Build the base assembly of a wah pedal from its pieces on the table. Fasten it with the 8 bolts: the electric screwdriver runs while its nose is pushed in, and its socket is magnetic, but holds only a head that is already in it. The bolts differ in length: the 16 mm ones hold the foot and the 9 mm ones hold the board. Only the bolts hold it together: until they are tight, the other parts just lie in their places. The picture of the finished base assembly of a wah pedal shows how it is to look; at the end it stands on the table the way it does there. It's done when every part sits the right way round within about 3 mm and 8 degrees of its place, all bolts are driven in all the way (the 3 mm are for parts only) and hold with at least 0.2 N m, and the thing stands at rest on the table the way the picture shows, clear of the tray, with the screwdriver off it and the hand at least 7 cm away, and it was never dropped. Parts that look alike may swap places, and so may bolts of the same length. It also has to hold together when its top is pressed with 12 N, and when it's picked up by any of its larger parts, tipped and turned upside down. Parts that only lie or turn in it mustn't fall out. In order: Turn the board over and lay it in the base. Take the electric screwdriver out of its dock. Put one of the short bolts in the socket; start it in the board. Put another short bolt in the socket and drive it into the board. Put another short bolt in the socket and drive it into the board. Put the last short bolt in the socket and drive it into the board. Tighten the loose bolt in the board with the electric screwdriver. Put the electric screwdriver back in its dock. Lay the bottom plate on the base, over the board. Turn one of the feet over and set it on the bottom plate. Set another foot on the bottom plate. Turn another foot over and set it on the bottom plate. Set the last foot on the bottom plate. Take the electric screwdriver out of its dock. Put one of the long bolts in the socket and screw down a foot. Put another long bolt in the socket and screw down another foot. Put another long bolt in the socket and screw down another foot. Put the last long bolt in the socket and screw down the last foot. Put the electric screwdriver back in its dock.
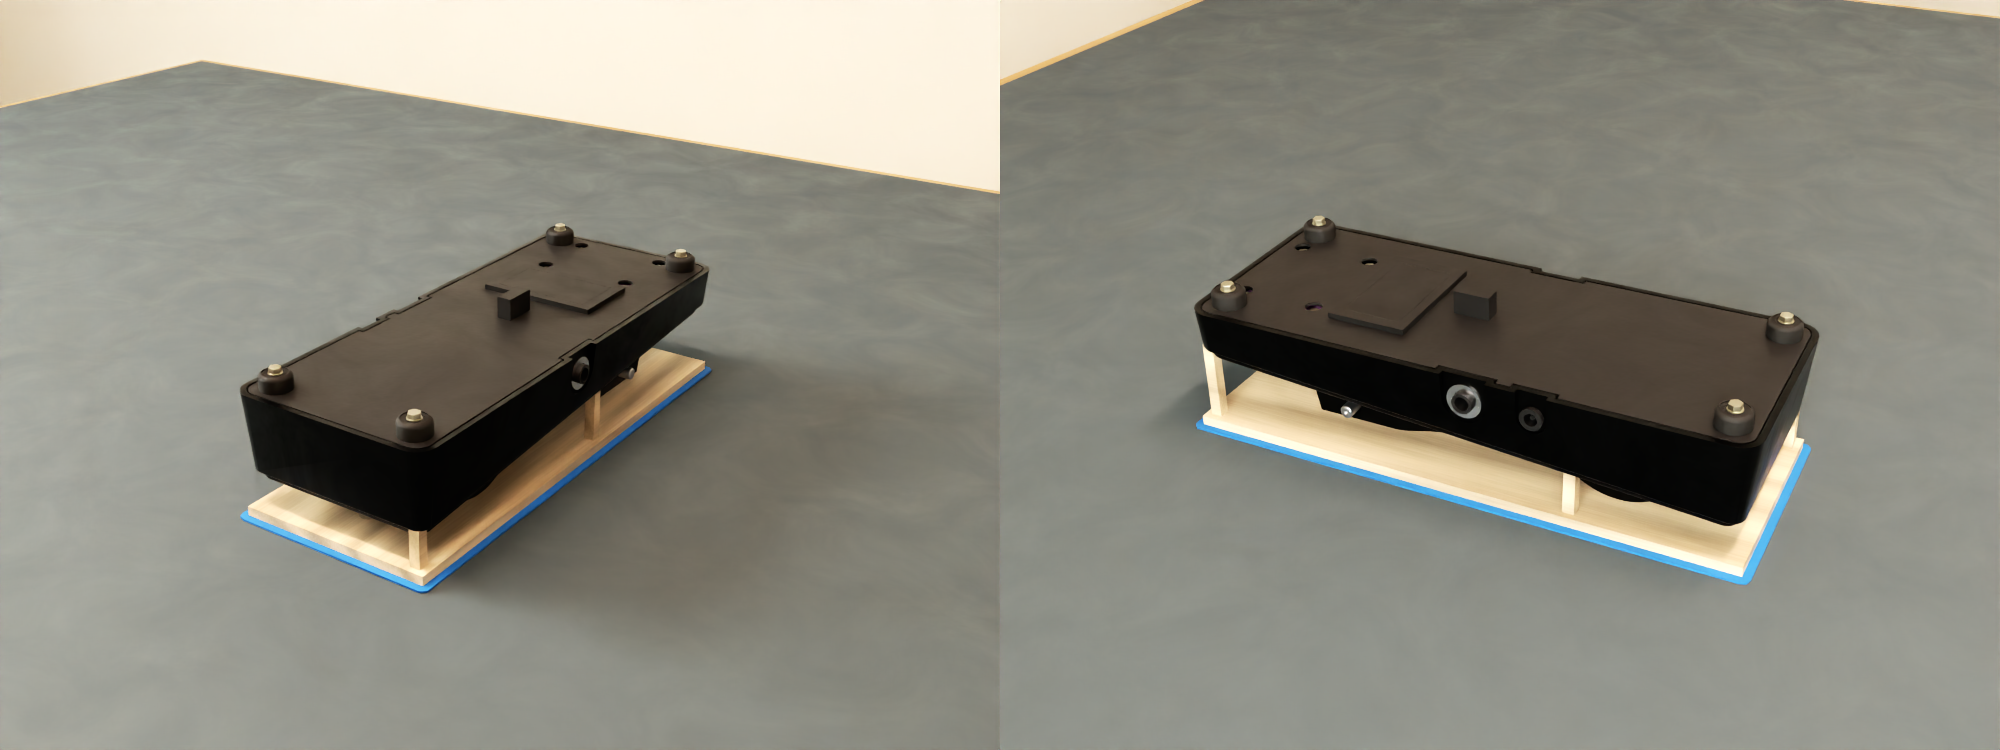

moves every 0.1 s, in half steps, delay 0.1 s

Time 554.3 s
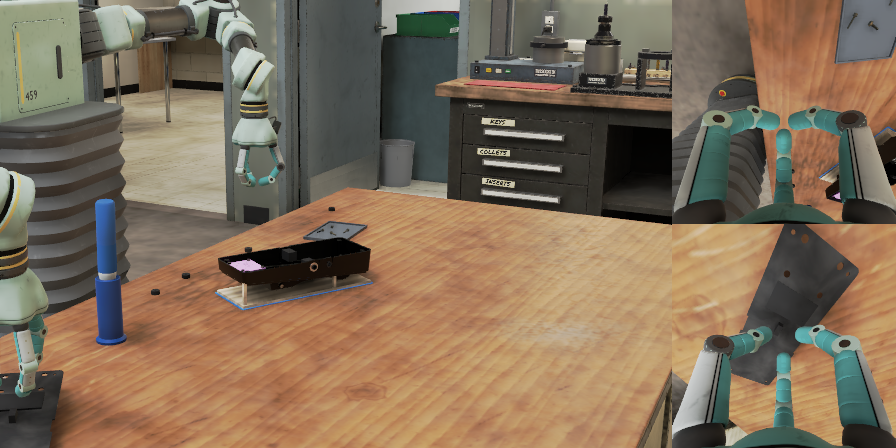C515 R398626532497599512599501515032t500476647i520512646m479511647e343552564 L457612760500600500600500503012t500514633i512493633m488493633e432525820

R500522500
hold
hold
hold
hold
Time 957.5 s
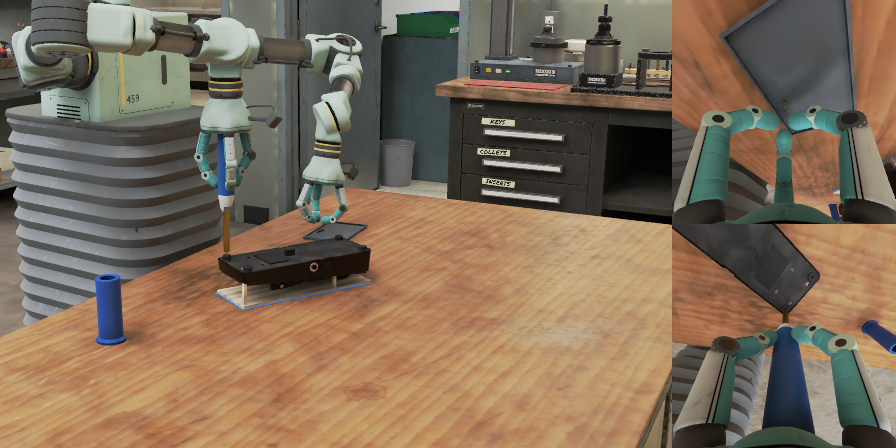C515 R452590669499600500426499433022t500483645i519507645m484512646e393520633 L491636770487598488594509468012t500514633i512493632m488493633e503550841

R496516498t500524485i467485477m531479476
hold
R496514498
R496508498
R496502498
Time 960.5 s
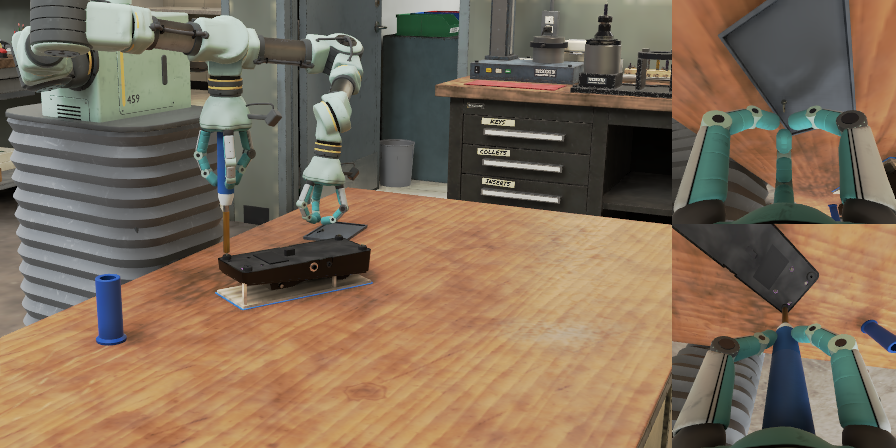C515 R452589669499600500426499433022t500483645i519507646m484512646e392519633 L491636770487598488594509468012t500514633i512493632m488493633e503550842

hold
hold
hold
hold
hold
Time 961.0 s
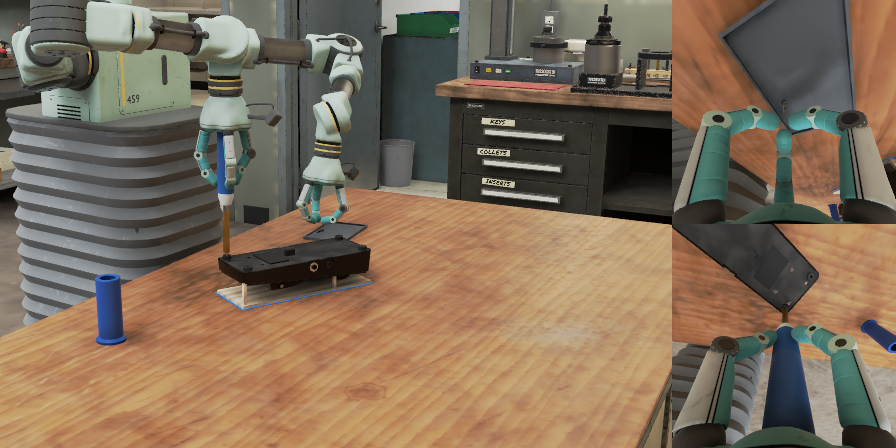C515 R452589669499600500426499433022t500483645i519507646m484512646e392519633 L491636770487598488594509468012t500514633i512493632m488493633e503550842

Rm531480476
hold
hold
hold
hold
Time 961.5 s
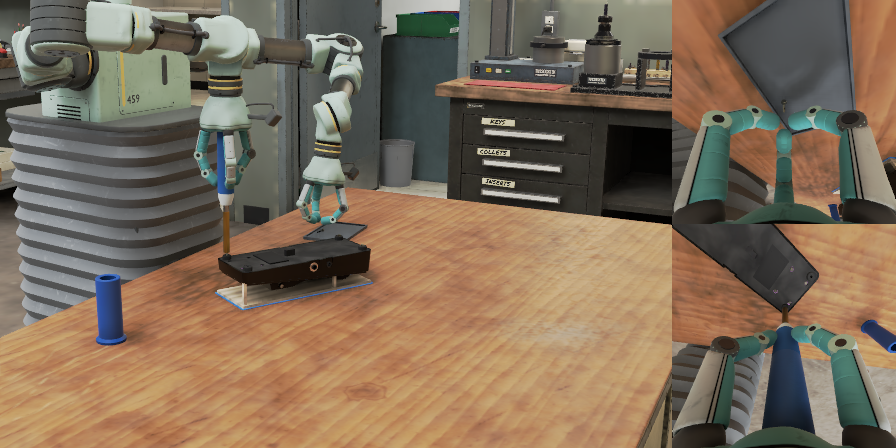C515 R452589669499600500426499433022t500483645i519507646m484512646e392519633 L491636770487598488594509468012t500514633i512493632m488493633e503550842

hold
Ri467485477
hold
hold
hold
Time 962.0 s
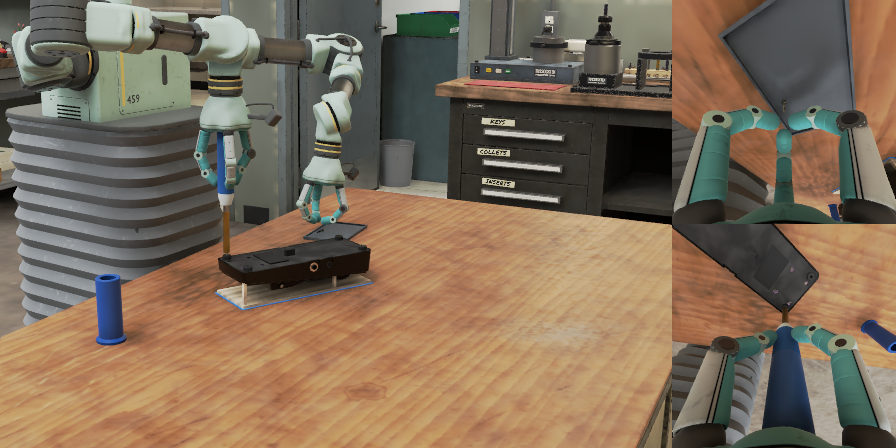C515 R452589669499600500426499433022t500483645i519507646m484512646e392519633 L491636770487598488594509468012t500514633i512493632m488493633e503550842

hold
hold
hold
hold
hold
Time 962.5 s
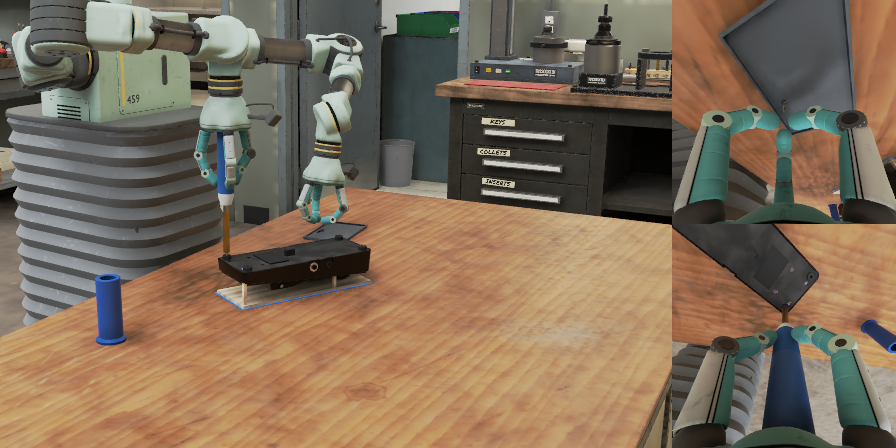C515 R452589669499600500426499433022t500483645i519507646m484512646e392519633 L491636770487598488594509468012t500514633i512493632m488493633e503550842

hold
hold
hold
hold
hold
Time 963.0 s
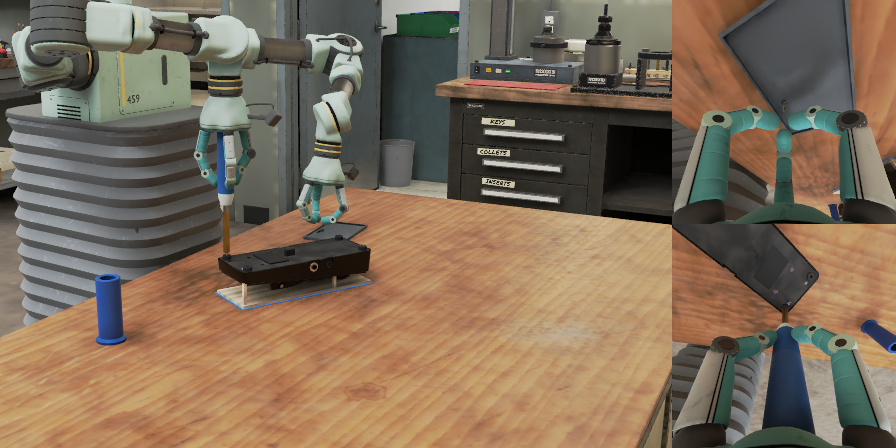C515 R452589669499600500426499433022t500483645i519507646m484512646e392519633 L491636770487598488594509468012t500514633i512493632m488493633e503550842

hold
hold
Rm531481476
hold
hold
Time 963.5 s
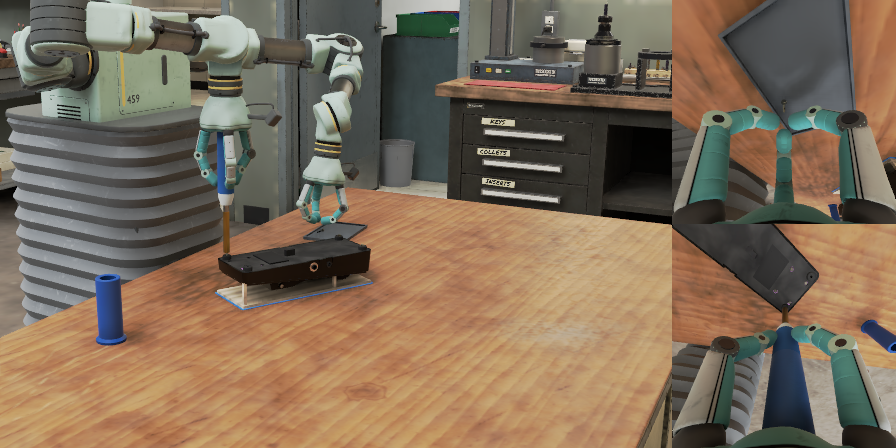C515 R452589669499600500426499433022t500483645i519507646m484512646e392519633 L491636770487598488594509468012t500514633i512493632m488493633e503550842

hold
hold
hold
hold
hold
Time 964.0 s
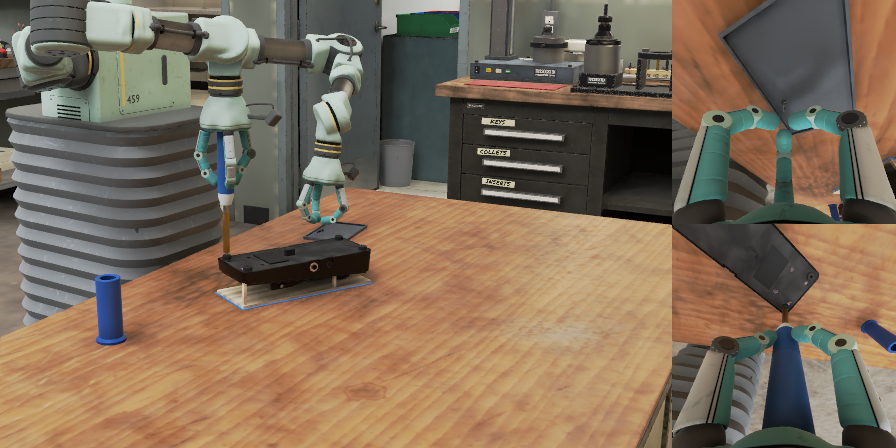C515 R452589669499600500426499433022t500483645i519507646m484512646e392519633 L491636770487598488594509468012t500514633i512493632m488493633e503550842

hold
hold
hold
hold
hold
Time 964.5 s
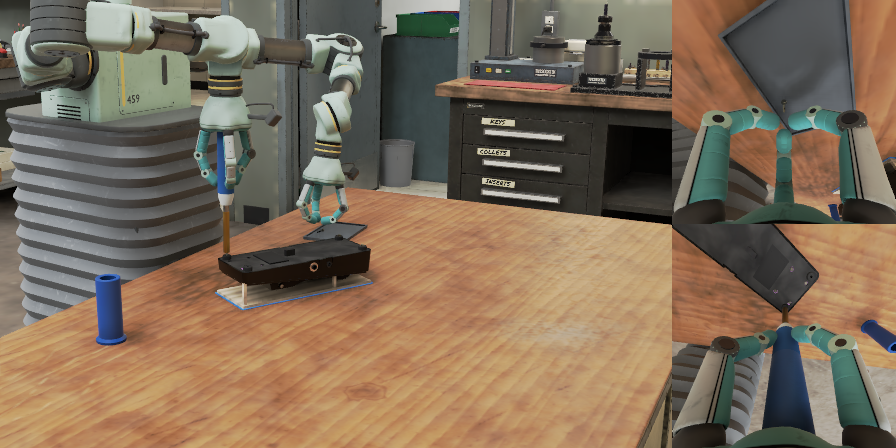C515 R452589669499600500426499433022t500483645i519507646m484512646e392519633 L491636770487598488594509468012t500514633i512493632m488493633e503550842

hold
hold
hold
R498500502
R496514500
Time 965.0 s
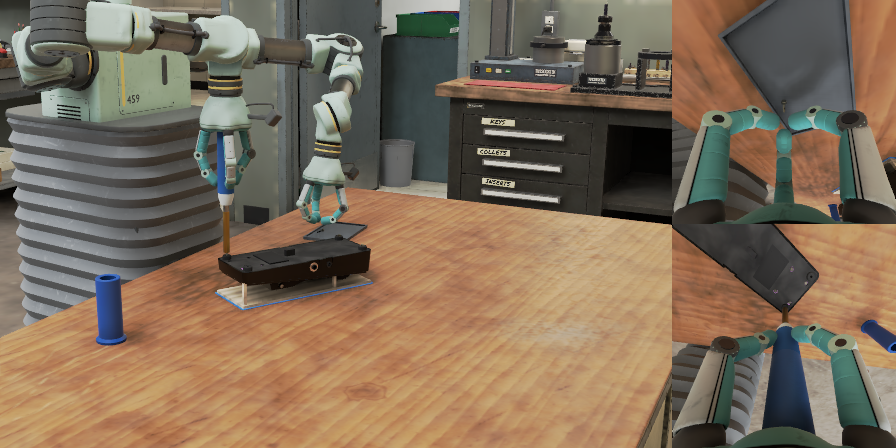C515 R452589669499600500426499433022t500483645i519507646m484512646e392519633 L491636770487598488594509468012t500514633i512493632m488493633e503550842

R496526500
R494538498
R494540498
R492542495m531479477
R493542493
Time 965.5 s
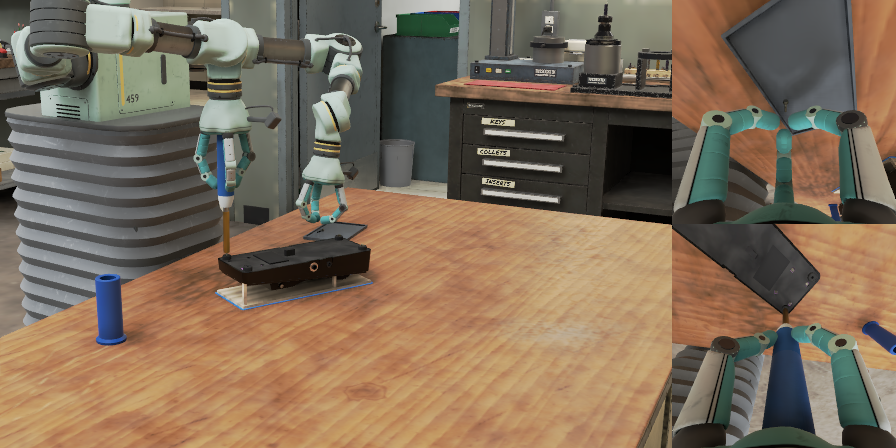C515 R452590669500600500426500433022t500483645i519507645m484512645e393520633 L491635771487598488594509468012t500514633i512493632m488493633e503550841

R493540491i467485478
hold
hold
hold
hold
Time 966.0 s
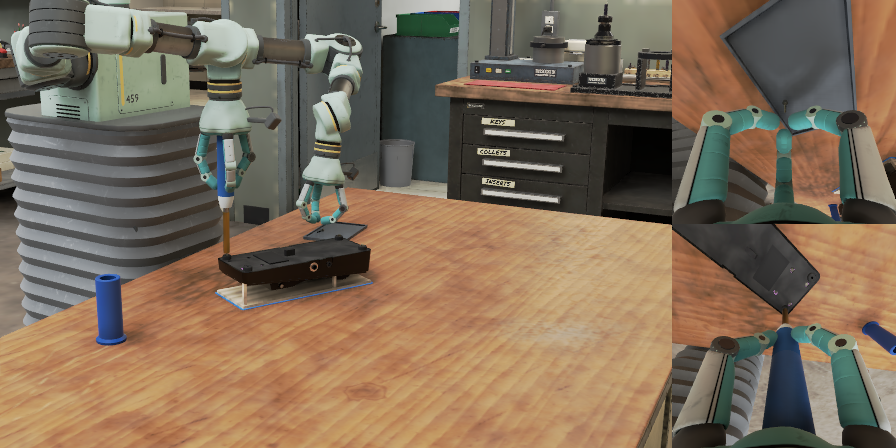C515 R452590669499600500426500433022t500483645i519507645m484512645e392521633 L491636771487598488594509468012t500514633i512493632m488493633e504550841

R492538495
hold
hold
hold
hold
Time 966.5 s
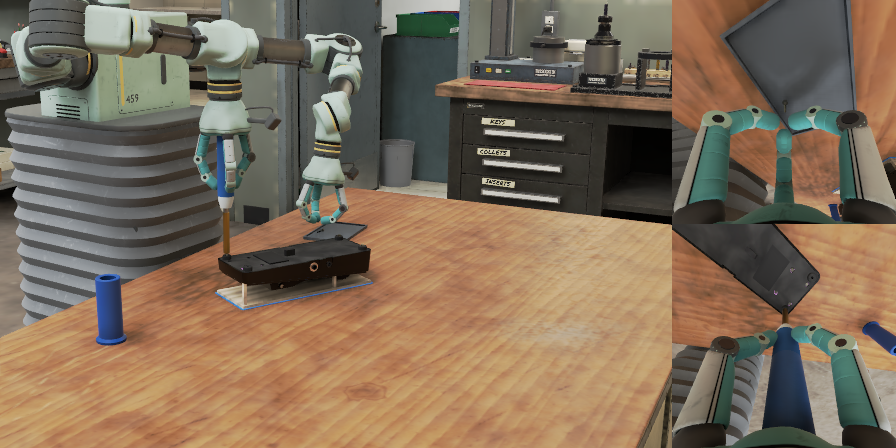C515 R452590669499600500426500433022t500483645i519507645m484512645e392521633 L491636771487598488594509468012t500514633i512493632m488493633e504550841

hold
R492538495
hold
hold
hold
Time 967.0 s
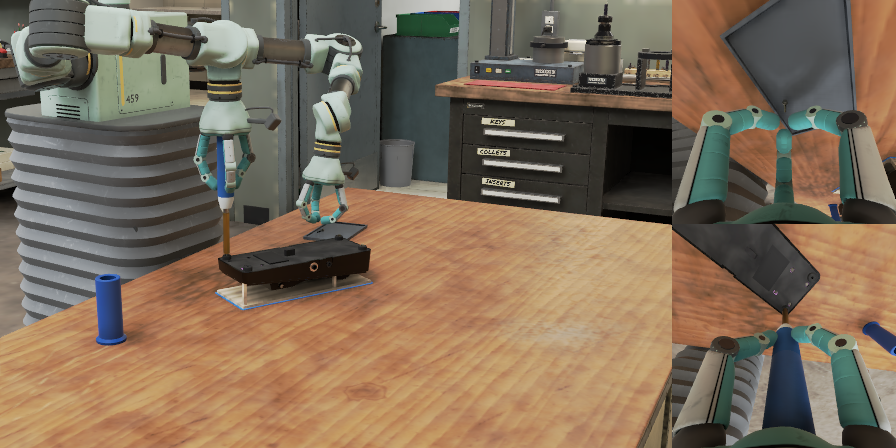C515 R452591669499600500426500433022t500483645i519507645m484512645e392521633 L491636771487598488594509468012t500514633i512493632m488493633e504550841

R492538495
hold
hold
R492538495
hold
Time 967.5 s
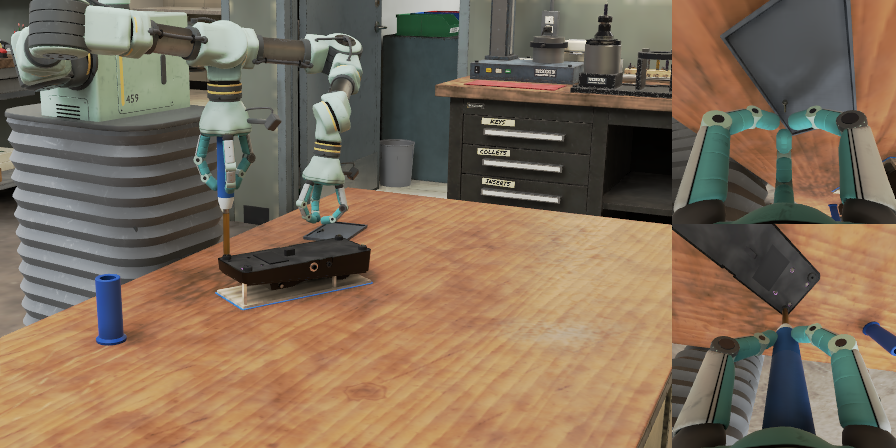C515 R452591669499600500426500433022t500483645i519507645m484512645e392521633 L491636771487598488594509468012t500514633i512493632m488493633e504550841

hold
R492538495
hold
R492538495
hold
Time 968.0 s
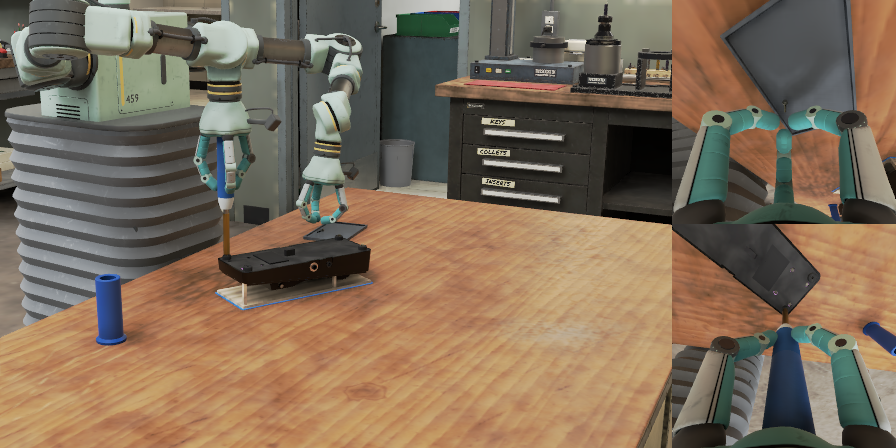C515 R452591669499600500426500433022t500483645i519507645m484512645e392521633 L491636771487598488594509468012t500514633i512493632m488493633e504550841

R492538495
hold
R492538495
hold
R492538495
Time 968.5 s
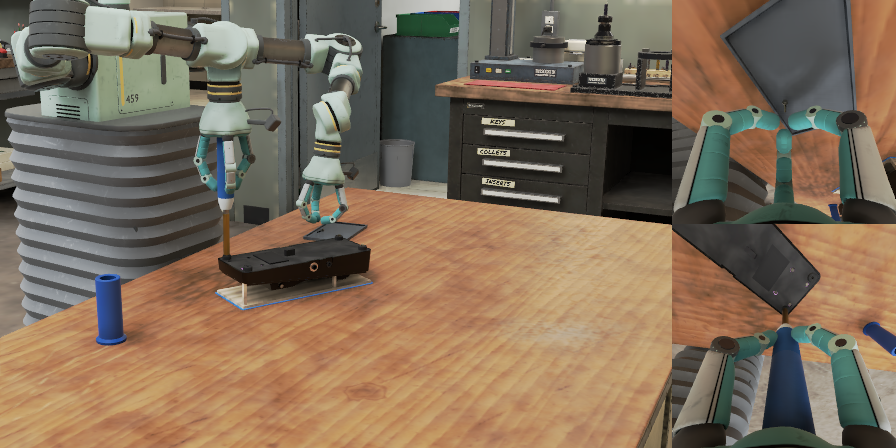C515 R452591669499600500426500433022t500483645i519507645m484512645e392521633 L491636771487598488594509468012t500514633i512493632m488493633e504550841

hold
R492540495
hold
R492538495
hold
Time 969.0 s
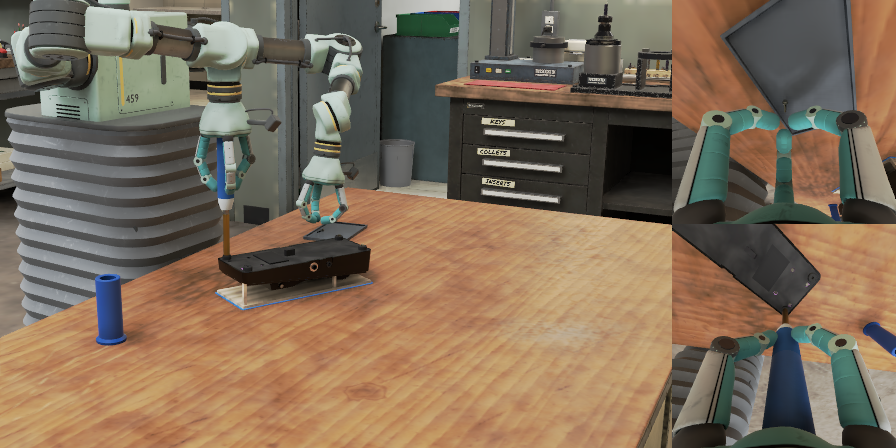C515 R452591669500600500426500433022t500483645i519507645m484512645e392521633 L491636771487598488594509468012t500514633i512493632m488493633e504550841

hold
R492538495
hold
hold
R492538495
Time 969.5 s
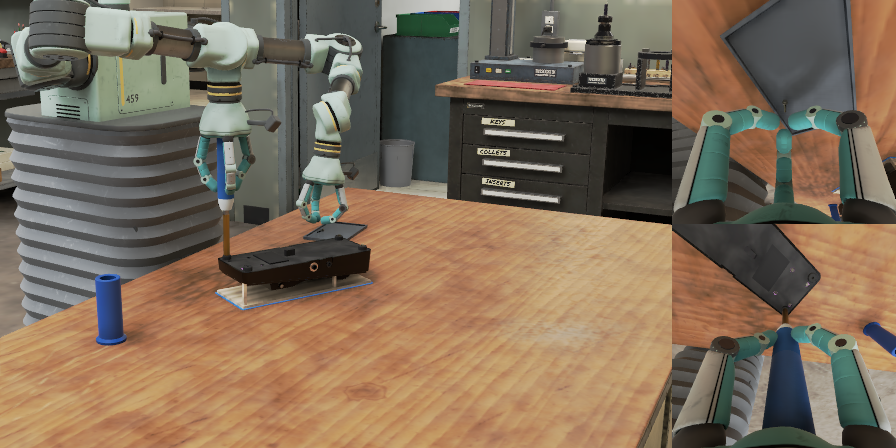C515 R452591669499600500426500433022t500483645i519507645m484512645e392521633 L491636771487598488594509468012t500514633i512493632m488493633e504550841

hold
R493538493
Rt500524486
hold
hold
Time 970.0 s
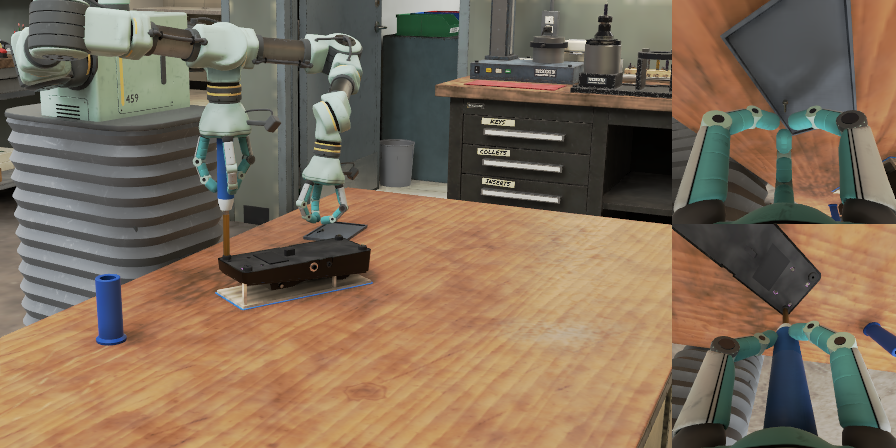C515 R451592669499600500426500433023t500483645i521503645m487516645e392521633 L491636771487598488594509468012t500514633i512493632m488493633e504550841

hold
hold
Re503552490
hold
hold
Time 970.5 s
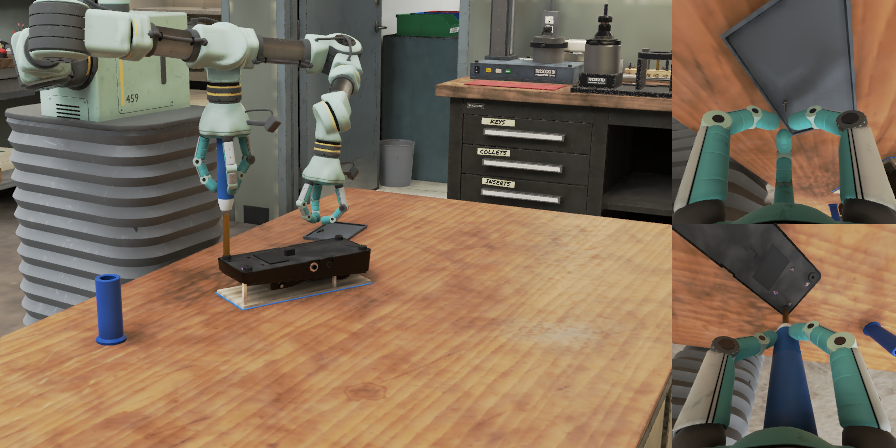C515 R451592669499600501426500433023t500483645i521503645m487516645e392525632 L491635771487598488594509468012t500514633i512493632m488493633e504550841

hold
hold
hold
hold
hold
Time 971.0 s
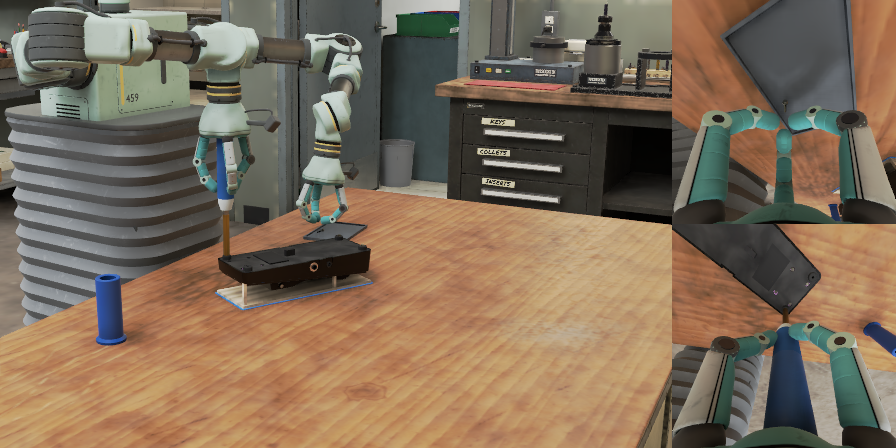C515 R451592669499600501426500433023t500483645i521503645m487515645e392525632 L491636771487598488594509468012t500514633i512493632m488493633e504550841

hold
R492540495t500513494i481493491m515487491
Rt500501500i499500500m501500500
Rt500498500i501501500m499501500
Rt500497500i502501500m498501500
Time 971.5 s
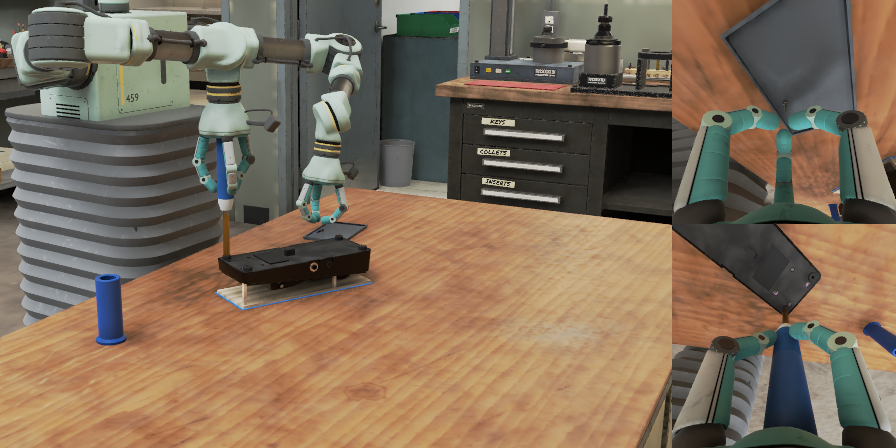C515 R451592669500600500426500433026t500482646i522503645m486517646e392525632 L491636771487598488594509468012t500514633i512493632m488493633e504550841

R492540495t500497500i503502500m498501500
Rm498501500
Ri501501500
hold
Rt500497500i499504500m497498500
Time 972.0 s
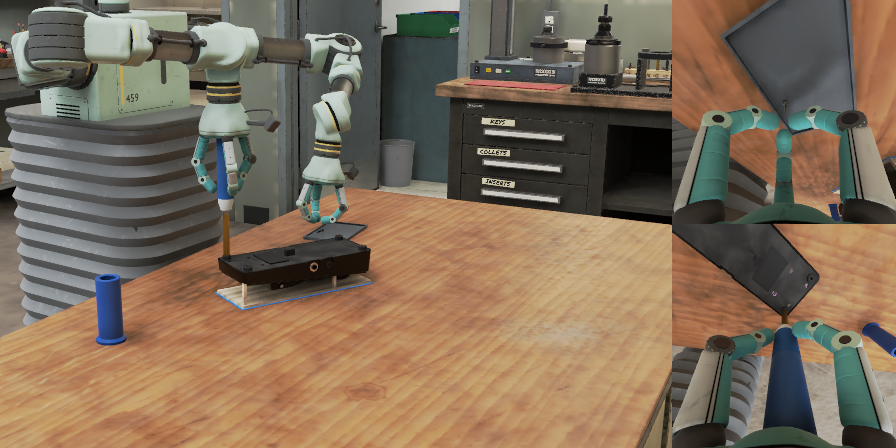C515 R452592669500600500426500433032t500479646i525505645m483518646e392525632 L491636771487598488594509468012t500514633i512493632m488493633e504550841

Rt500496501i498506501m496496501
Ri498506501m496496501
Ri499504501m497497501
Rt500505500i496501501m502496500
Rm503496500
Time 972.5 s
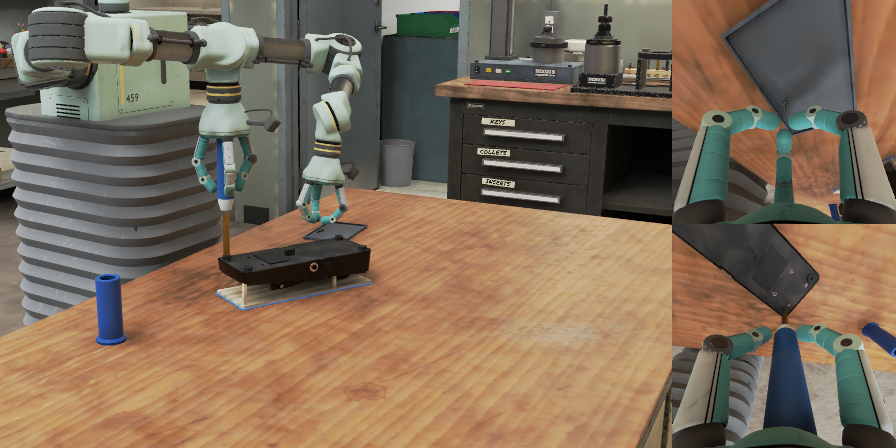C515 R452592669500600499426500433033t500476647i522512646m479513647e392525632 L491636771487598488594509468012t500514633i512493632m488493633e504550841

Rt500505500i496499500m504497500
Rt500505500i495498500m501499500
Rt500505500i499500500m499500500
Rt500505498i493496497m507496497
Rt500514492i481489489m520488489
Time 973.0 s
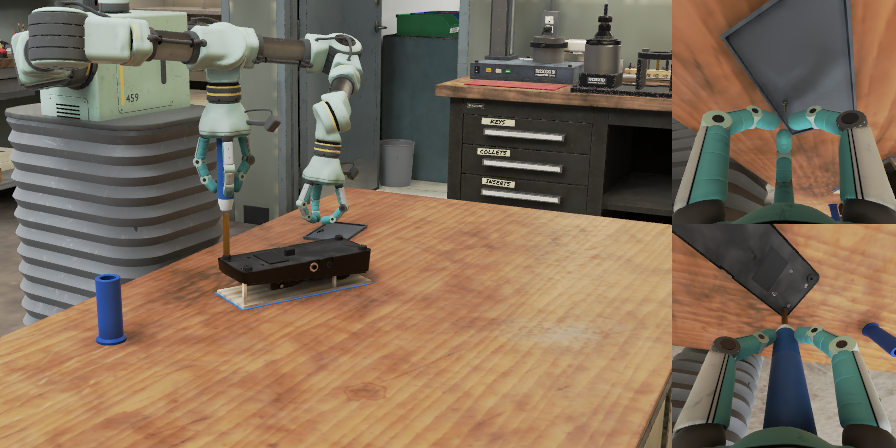C515 R452592669500600499426500433026t500482647i519511647m480511647e392525632 L491636771487598488594509468012t500514633i512493632m488493633e504550841

Rt500523486i470483479m531482479
R492532497t500526484i467481476m533481476
R494522499
R496510500
R498498502
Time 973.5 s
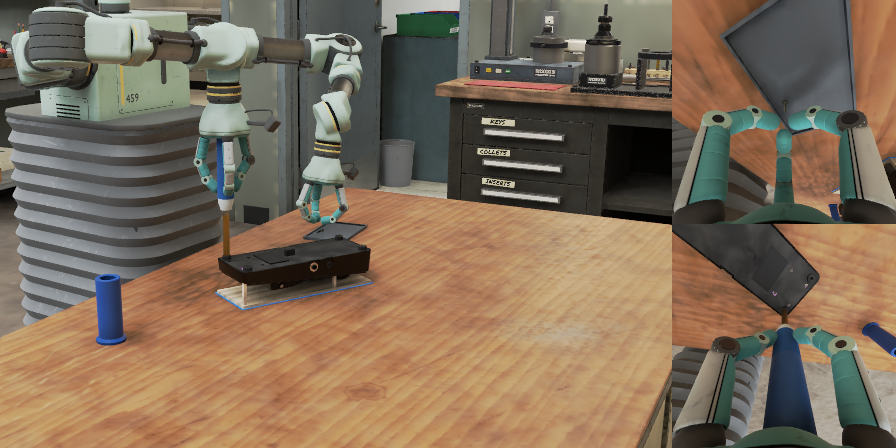C515 R452592669499600500426499433023t500483646i518510646m483510646e392525632 L491636770487598488594509468012t500514633i512493632m488493633e504550841

R498488502
R496480504
R496478504
R496468504
R496462502
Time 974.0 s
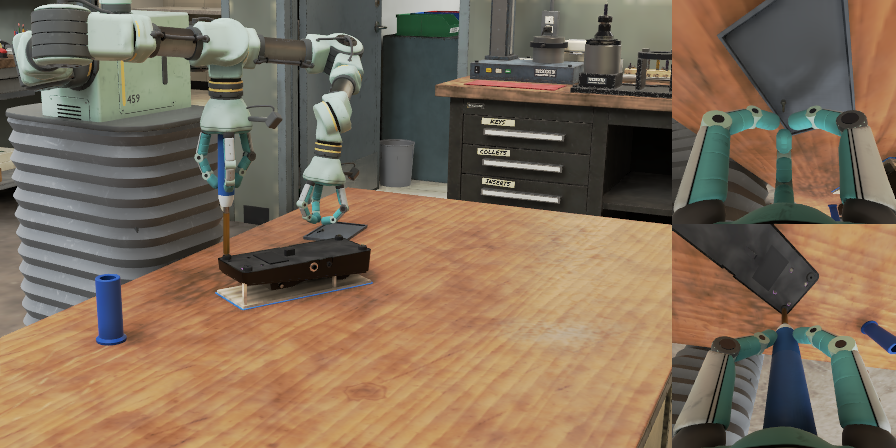C515 R452588669499600500426499433023t500483646i518510646m483510646e393523632 L491636770487598488594509468012t500514633i512493632m488493633e503550842

R498458502
R498466500
R498478500
R498490500
hold
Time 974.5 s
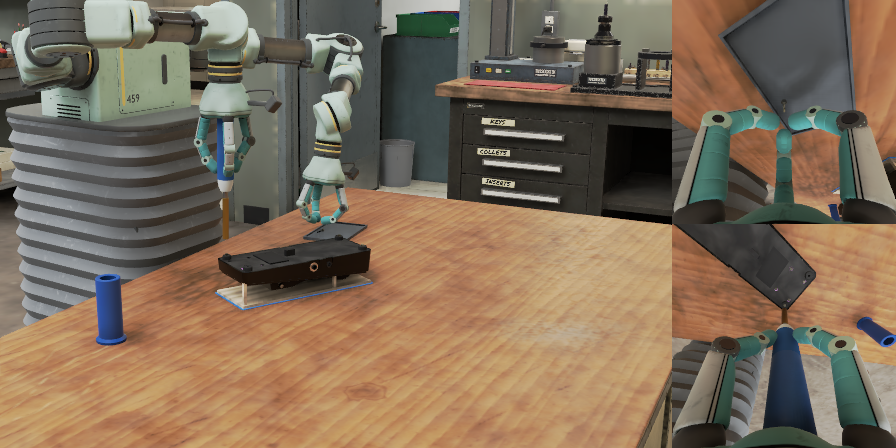C515 R452583669499600500426499433023t500483646i518510646m483510646e392519633 L491636770487598488594509468012t500514633i512493632m488493633e503550842

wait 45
Rt500525485
hold
hold
hold
hold
hold
hold
hold
hold
hold
hold
hold
hold
hold
hold
hold
hold
hold
hold
hold
hold
hold
hold
hold
hold
hold
L498500500
L498506502
L498510502
L498512502
Ri467483475 L500512502
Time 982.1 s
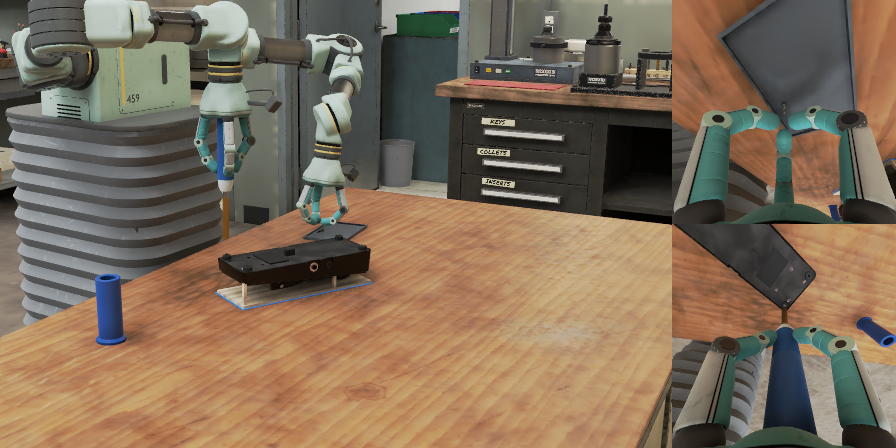C515 R452583669499600500426499433023t500483646i518510646m483510646e392519633 L491637770487598488594509468012t500514633i512493632m488493633e503551841

L500512502
L500510500
L498506500
L498506500
L496504502
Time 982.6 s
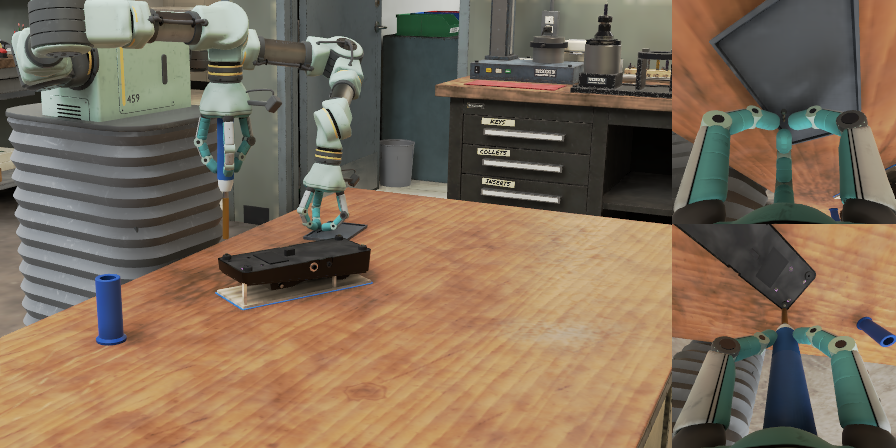C515 R452583669499600500426499433023t500483646i518510646m483510646e392519633 L491640770487598488594509468012t500514633i512493632m488493633e503552841

L496506502
L496506500
L498506500
L498496500
Li502499503
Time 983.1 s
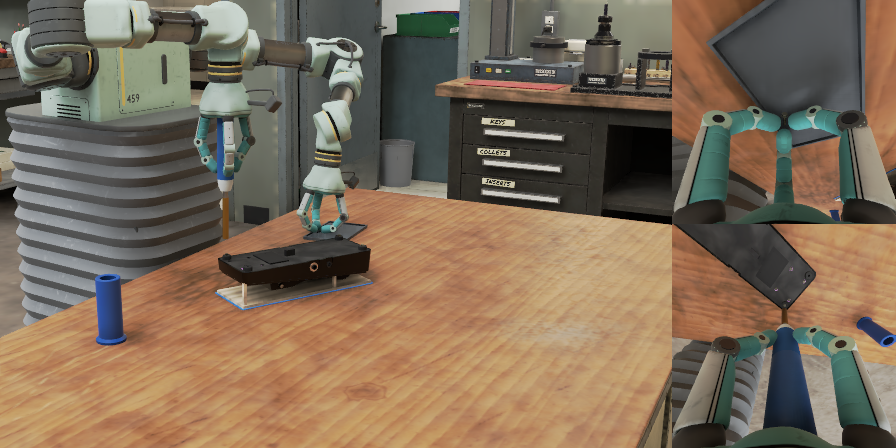C515 R452583669499600500426499433023t500483646i518510646m483510646e392519633 L491641771487598489594509468011t500514633i511494630m488493633e503553841

hold
hold
Li502499502
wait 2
Lt500497500i498501501m503502499
Lt500495500i496502500m505503499
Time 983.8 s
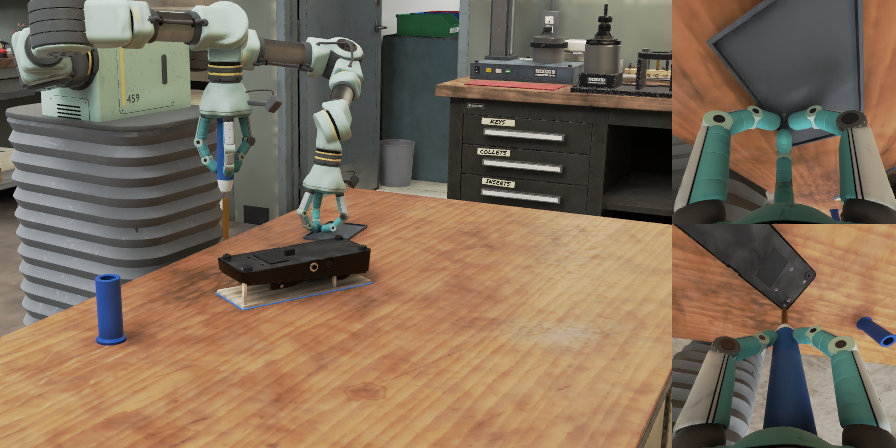C515 R452583669499600500426499433023t500483646i518510646m483510646e392519633 L491640770487598489594509468011t500514633i511493633m488493633e503552841

L498500500t500495500m505503500
L498502500t500495500i496503500m504502500
L498502500t500495500i496503500m504502500
Lt500498498i498502498m503502498
Lt500495495i494504495m507504494
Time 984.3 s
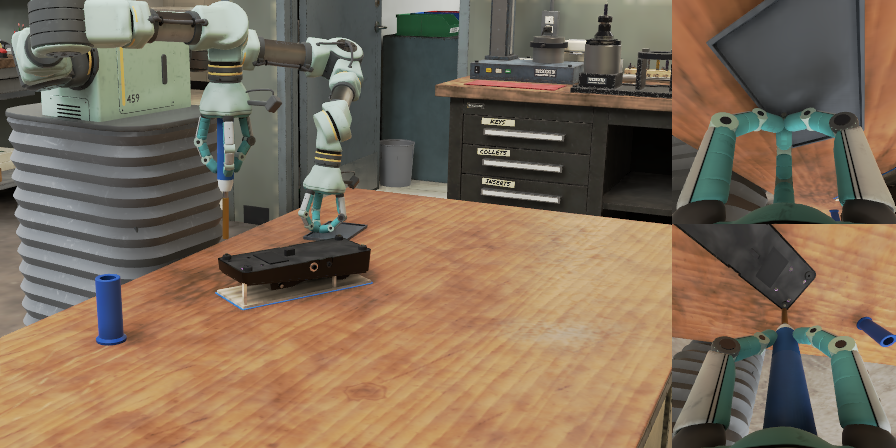C515 R452583669499600500426499433023t500483646i518510646m483510646e392519633 L491641771487598488594509468000t500509634i507495632m493496633e503552841

hold
Lt500492495i492505495m509505494
L498494500i492506495m509505494
Ri467482475 L498488500t500491494i491507494m509505493
L498482500m510505492
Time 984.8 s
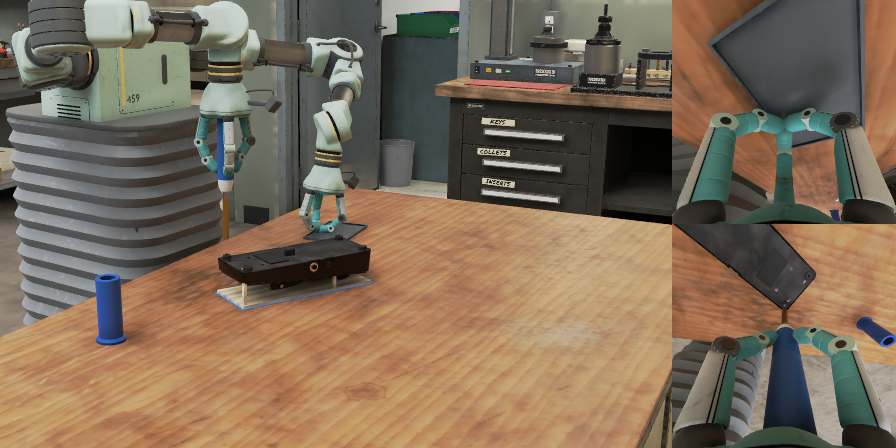C515 R452583669499600500426499433023t500483646i518510646m483510646e392519633 L491641771487598489594509468000t500509633i506495632m494497632e503552841

L498476500t500490493i490507492
L498472502i489508492m511506491
L498470502t500489492i489508491m512506490
L498476500i488509490m512507489
L498486500t500488491m513507488
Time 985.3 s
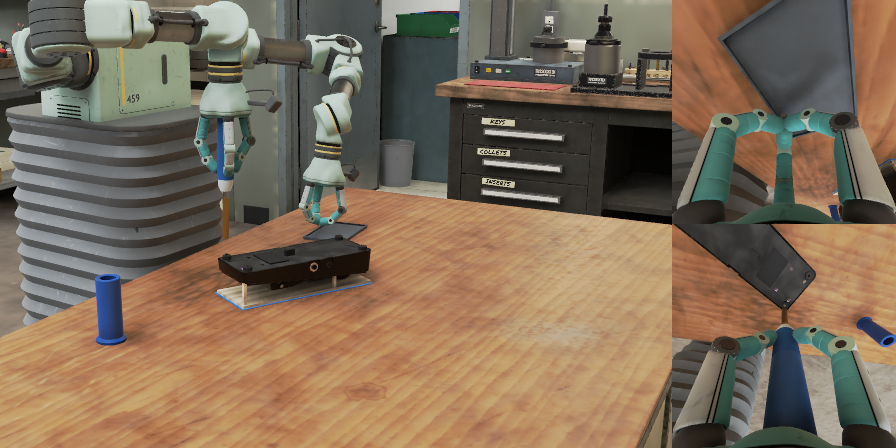C515 R452583669499600500426499433023t500483646i518510646m483510646e392519633 L491635771487598488595509469000t500508633i506495632m495497632e503550842

Li487510489
Lt500487490i486510488m514508487
Lm515508487
Lt500486489i486511487m515509486
Li485511486m516509485
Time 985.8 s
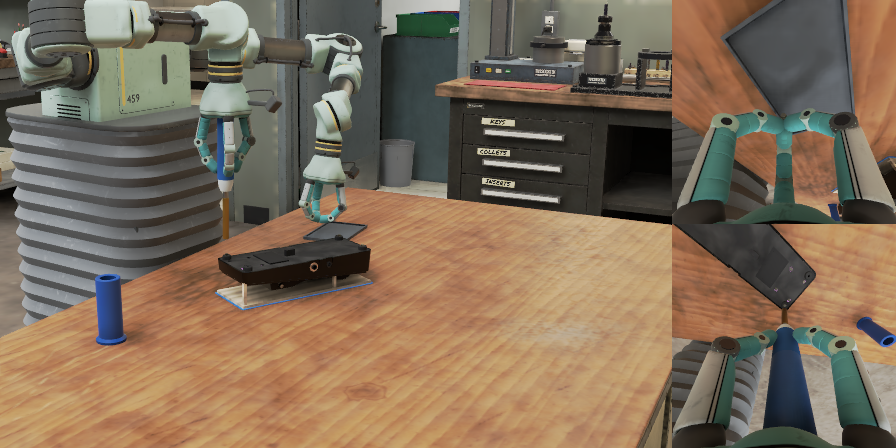C515 R452583669499600500426499433023t500483646i518510646m483510646e392519633 L491635771487598488594509469000t500508633i506495632m495497632e503550842

Lt500486488i484511485
Lt500485488m517510484
Li483511484m518510483
Lt500486489
Li482511483m519510482
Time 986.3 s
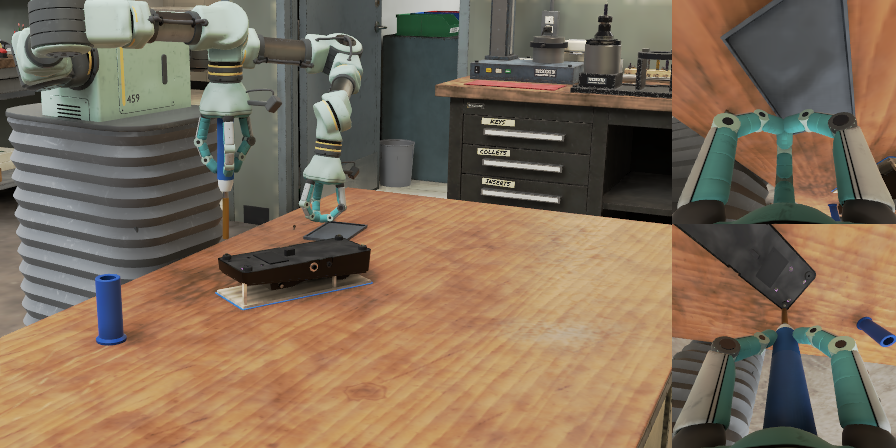C515 R452583669499600500426499433023t500483646i518510646m483510646e392519633 L491635771487598488594509468000t500506632i505496631m494498632e503550842

Lt500485488i482512482m520511481
Li481512481m520511480
Lt500484487i481512480m521511479
hold
hold
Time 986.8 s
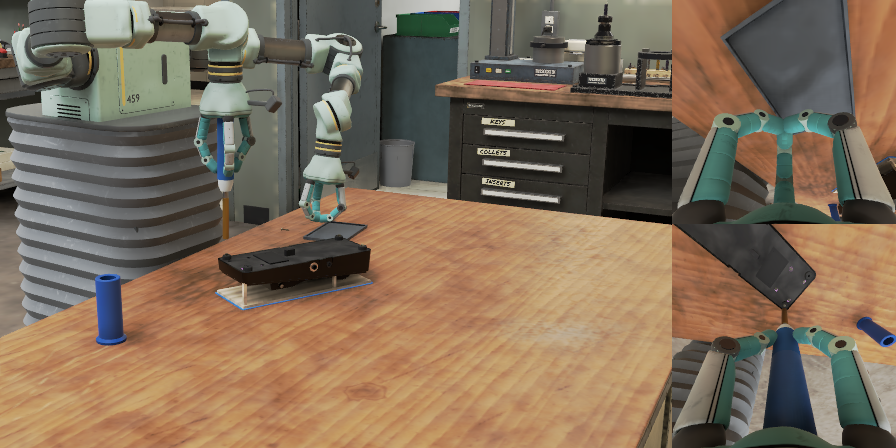C515 R452583669499600500426499433023t500483646i518510646m483510646e392519633 L491635771487598488594509468000t500506632i505496631m494498632e503550842

hold
hold
L498498500t500488490i485510485m517509484
L498502500498500498500t500498496i495504494m506503494
Lt500506500i505498500m496497500
Lt500507501i507497501m494495501
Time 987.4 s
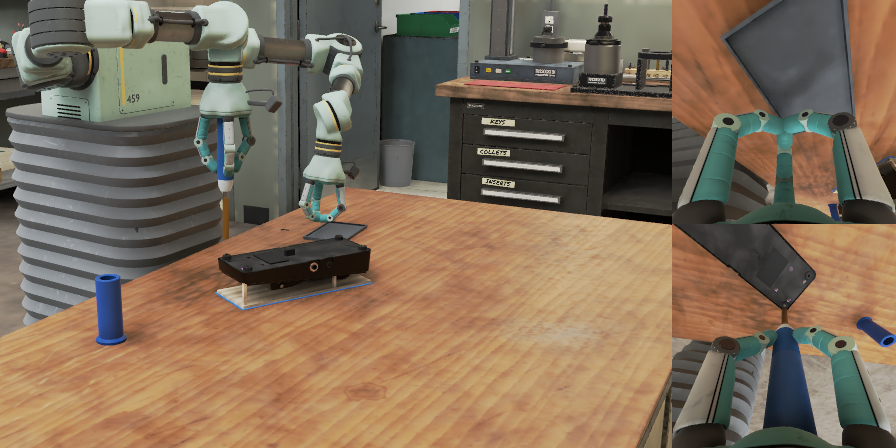C515 R452583669499600500426499433023t500483646i518510646m483510646e392519633 L491635770487598488595508468000t500508632i505496631m494498631e503550842

hold
Lt500503501
hold
Lm499500500
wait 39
Rm533482475
Ri468481475
hold
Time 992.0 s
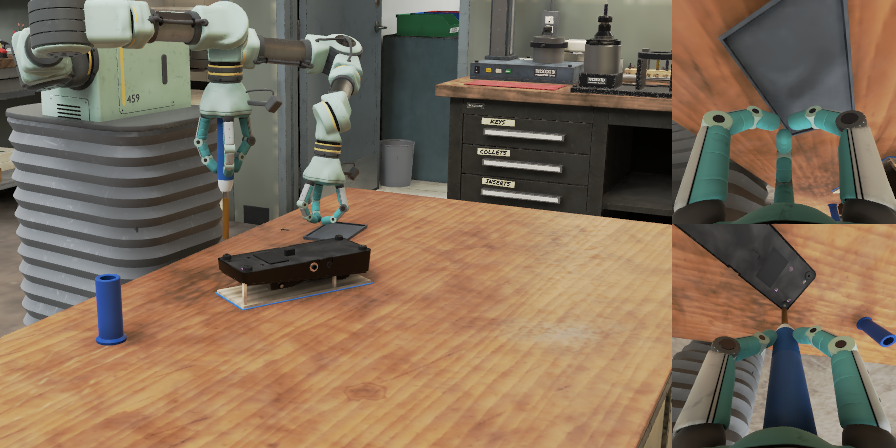C515 R452583669499600500426499433023t500483646i518510646m483510646e392519633 L491636770488598488595508468011t500514633i512493632m488493633e503550842

hold
Ri467482475
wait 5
L498494502t500505500i505498500m496497500
L498486500t500507500i507496500m494496500
L498474500
L498456500
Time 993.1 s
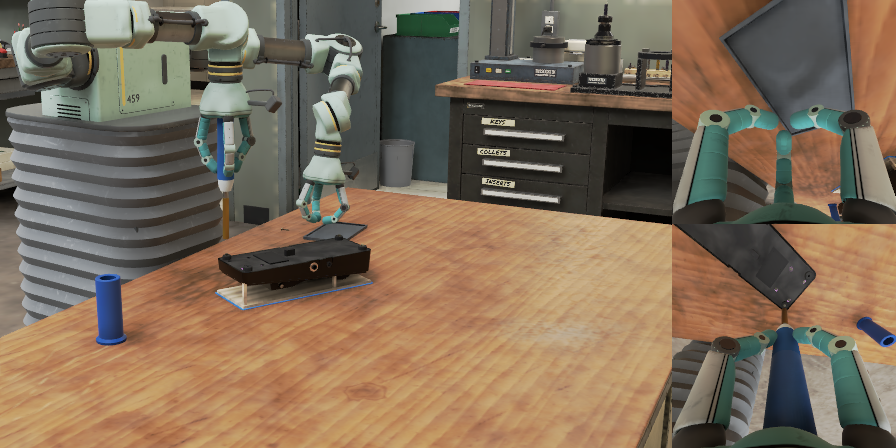C515 R452583669499600500426499433023t500483646i518509646m483510646e392519633 L491635771488598488595508468021t500519633i516491632m484491632e503549843

L500438500
L506424497502498500500
L513422493502494498500
L519432492504492498500
L523446490504490498500
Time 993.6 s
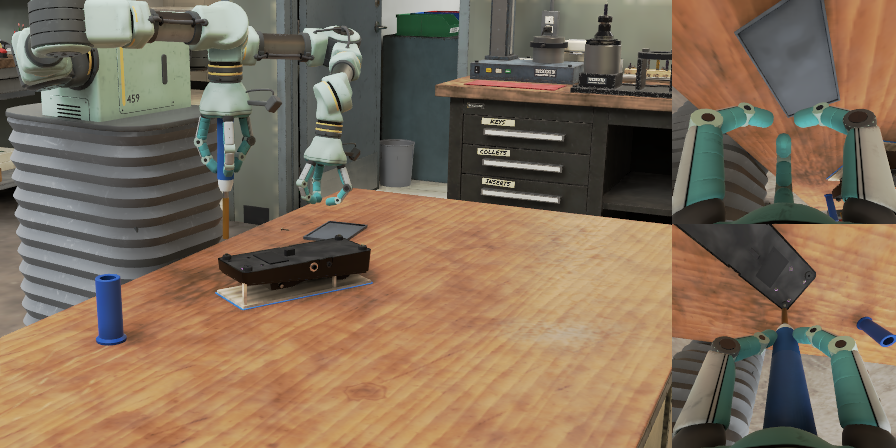C515 R452583669499600500426499433023t500483646i518509646m483510646e392519633 L493621770489599488595507470026t500521633i519489632m482489633e503543844

L523466490504492498500
L521482492502492498500e507484483
hold
L504496498
hold
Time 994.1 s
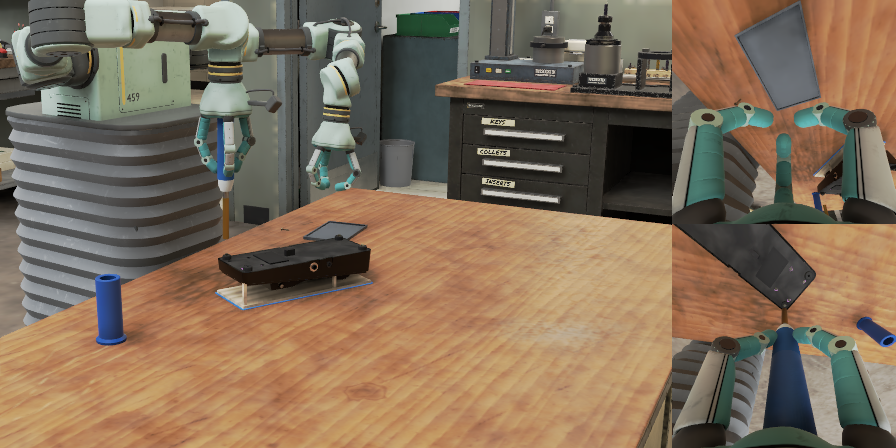C515 R452583669499600500426499433023t500483646i518509646m483510646e392519633 L498616768490599489597507476026t500521633i519489632m482489633e503540843

hold
L498496500
hold
hold
hold
hold
hold
Rm532482475
hold
hold
hold
hold
hold
hold
hold
hold
hold
hold
hold
hold
hold
hold
hold
hold
hold
hold
hold
hold
hold
hold
hold
hold
hold
hold
Rm532481476
hold
hold
hold
hold
hold
hold
hold
hold
hold
Rt500524485
hold
hold
hold
hold
hold
hold
hold
Rm532482475
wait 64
Rt500524486
hold
hold
hold
hold
hold
hold
hold
hold
hold
hold
hold
hold
hold
hold
hold
hold
Rm533482476
hold
hold
hold
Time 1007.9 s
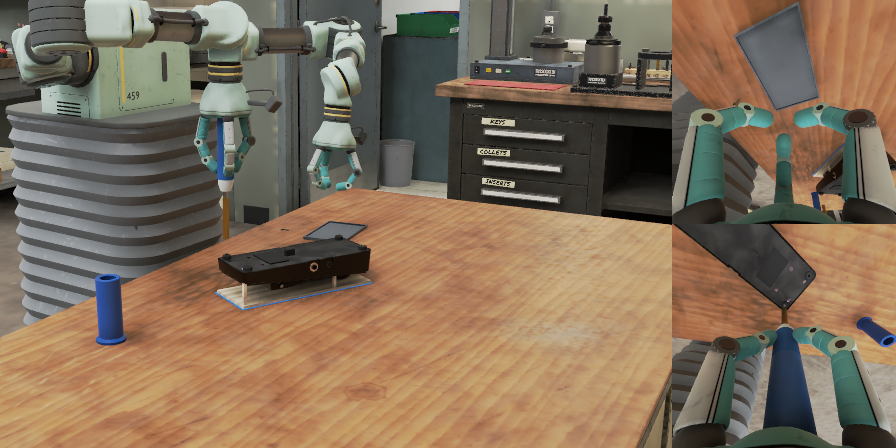C515 R452583669499600500426499433023t500483646i518510646m483510646e392519633 L497616768490599489597507476026t500521633i519489632m482489633e503540842

hold
hold
hold
hold
hold
hold
hold
hold
hold
hold
hold
Rm533482475
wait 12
Ri467483475
hold
R498488500
R498478502
R498466502
R496462502
R496462500
R496466500
